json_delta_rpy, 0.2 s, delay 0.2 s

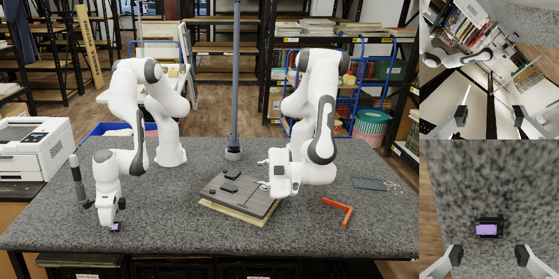R 616 -505 59, 0 0 -100, -100 -9 0, 68. L 539 79 229, 0 -100 0, 71 0 -70, 56. Camera 1585 -92 879, -90 -3 -44, -3 100 0

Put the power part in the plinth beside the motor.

{"right": {"position": {"x": 0.5, "y": 0.1, "z": -11.7}}}
